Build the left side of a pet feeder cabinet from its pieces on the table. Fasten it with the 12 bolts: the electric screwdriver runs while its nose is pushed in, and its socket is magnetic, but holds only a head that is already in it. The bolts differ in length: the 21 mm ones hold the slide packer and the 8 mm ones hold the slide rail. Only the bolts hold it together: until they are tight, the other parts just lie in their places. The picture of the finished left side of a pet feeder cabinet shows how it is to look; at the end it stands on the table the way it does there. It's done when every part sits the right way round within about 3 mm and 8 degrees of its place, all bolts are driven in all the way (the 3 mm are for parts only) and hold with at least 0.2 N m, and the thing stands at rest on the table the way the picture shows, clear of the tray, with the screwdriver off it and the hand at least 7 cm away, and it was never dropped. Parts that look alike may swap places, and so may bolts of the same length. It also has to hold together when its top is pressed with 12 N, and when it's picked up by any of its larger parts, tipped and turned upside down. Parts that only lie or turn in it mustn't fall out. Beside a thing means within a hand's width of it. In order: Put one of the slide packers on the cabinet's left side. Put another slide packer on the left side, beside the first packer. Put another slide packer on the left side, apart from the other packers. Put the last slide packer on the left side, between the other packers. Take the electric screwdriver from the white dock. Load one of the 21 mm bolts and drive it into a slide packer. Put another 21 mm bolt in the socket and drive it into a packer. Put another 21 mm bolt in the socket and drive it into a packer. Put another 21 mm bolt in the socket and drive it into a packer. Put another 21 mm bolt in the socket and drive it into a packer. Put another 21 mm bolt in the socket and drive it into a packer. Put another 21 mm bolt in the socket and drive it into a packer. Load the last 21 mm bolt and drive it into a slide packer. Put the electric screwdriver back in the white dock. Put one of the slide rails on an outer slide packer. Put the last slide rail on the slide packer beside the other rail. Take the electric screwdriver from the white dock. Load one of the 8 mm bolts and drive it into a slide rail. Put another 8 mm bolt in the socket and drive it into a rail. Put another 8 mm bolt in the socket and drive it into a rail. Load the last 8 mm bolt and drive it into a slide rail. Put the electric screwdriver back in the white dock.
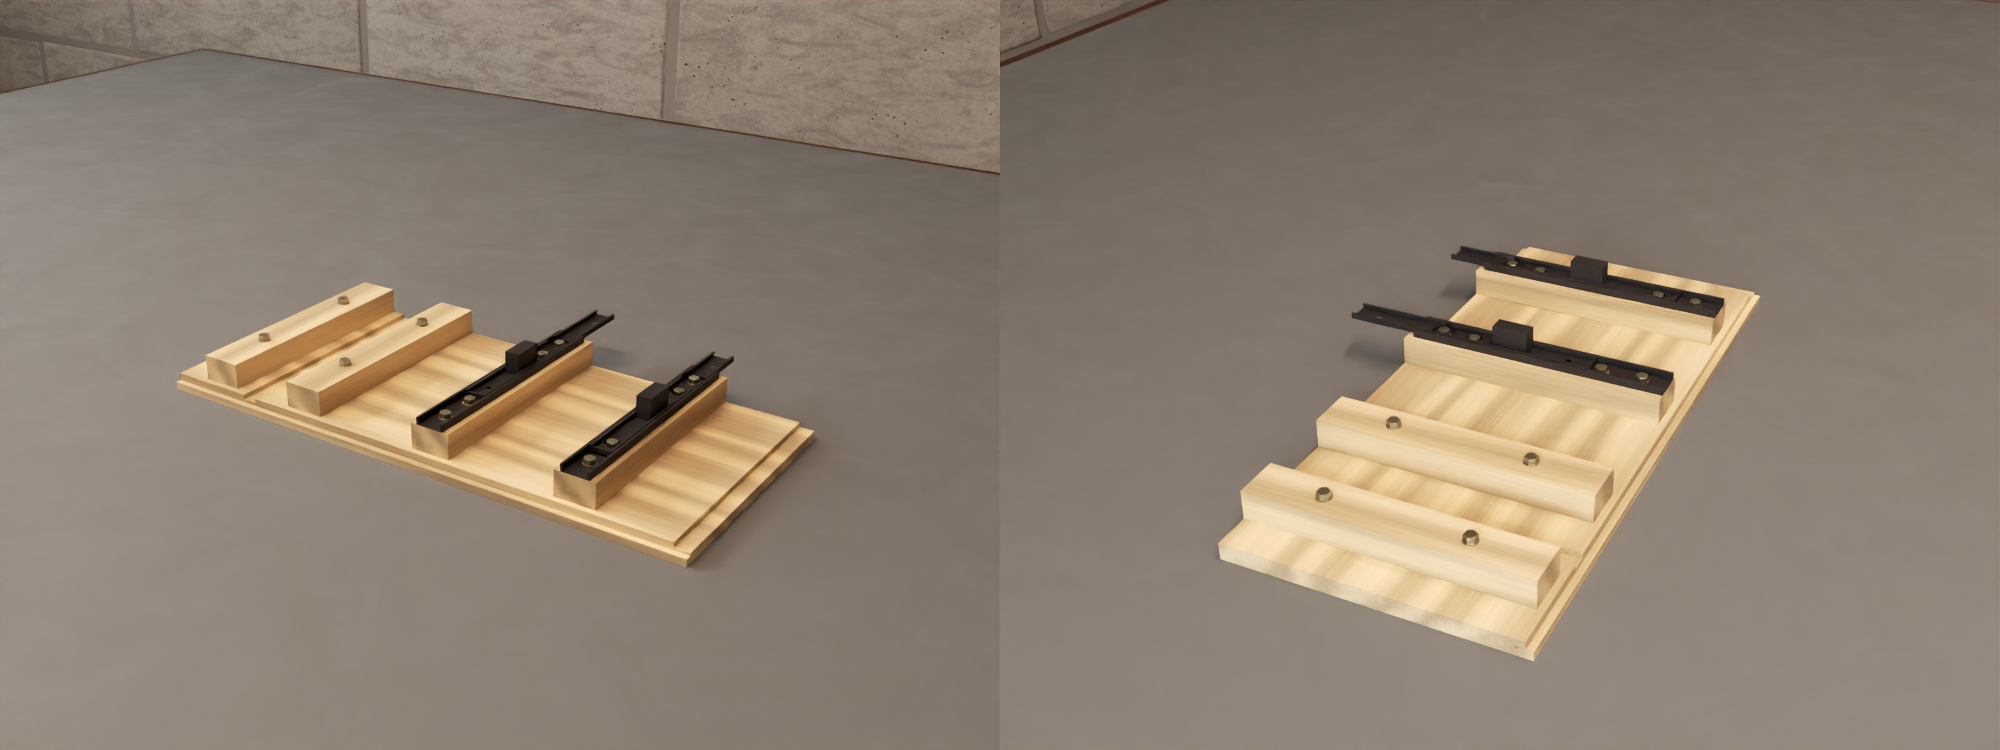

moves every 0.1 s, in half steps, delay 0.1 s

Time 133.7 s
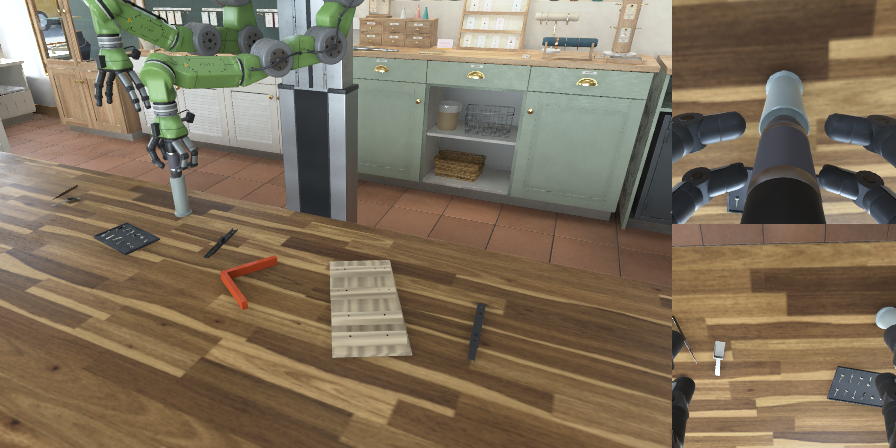C527 R351578594501600497590498457126t518426647i518574647m482574647r482426647e399543648 L393617558498600502585503447045t518531631i518470630m482470630r482530630e459550599

Li500504500m500505500r500495500
Lt500498500i500504500m500504500r500496500
Lt500498500i500504500r500496500
Lt500498500
Lt500501500i500500501r500499500
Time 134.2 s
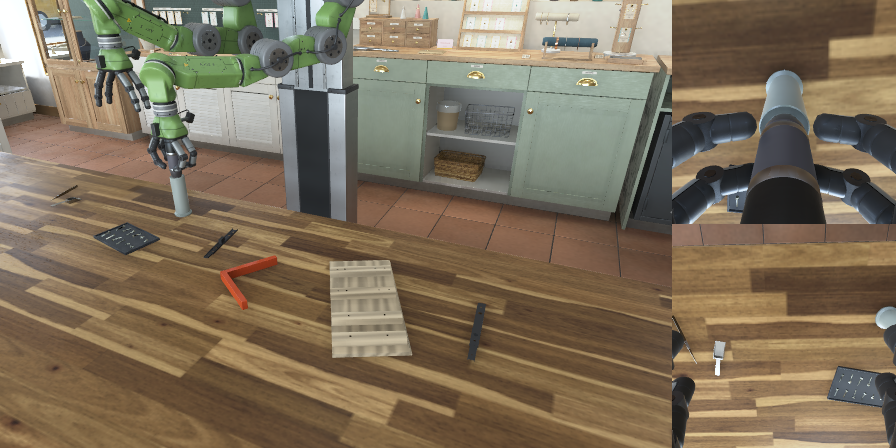C527 R351579594501600497590498457126t518426647i518574647m482574647r482426647e399543648 L393617558498600502585503447031t518524630i518477630m482478630r482522630e459550599

Lt500499499i500503499m500504499r500496499
Lt500496498i500508497m500509497r500492497
Lt500495498r500492497
Lt500493498i500510496m500509496r500491496
Lt500494498i500508497m500508497r500492497
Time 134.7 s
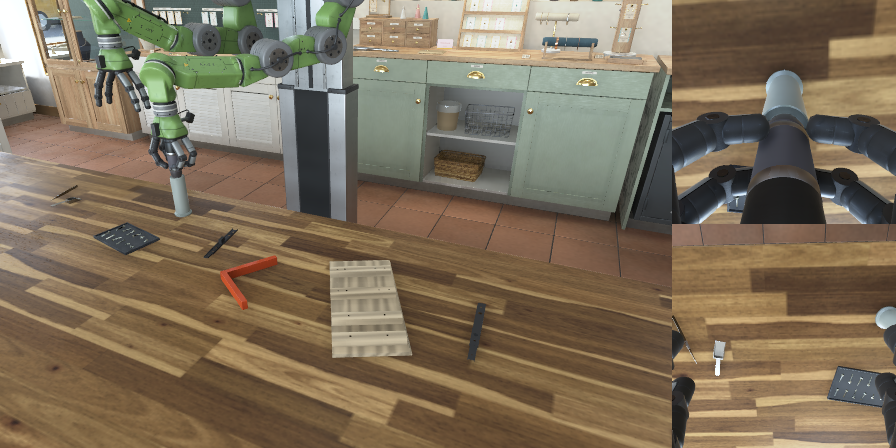C527 R351579594501600497590498457126t518426647i518574647m482574647r482426647e399543648 L392617558498600502585503447019t518519628i518484628m482486628r482515628e459550599

Lt500495499i500508498m500508497r500492497
Lt500496500m500509497r500490497
Lt500495499i500509497m500510496
L506512502r500489496
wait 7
L506510502
L506502502
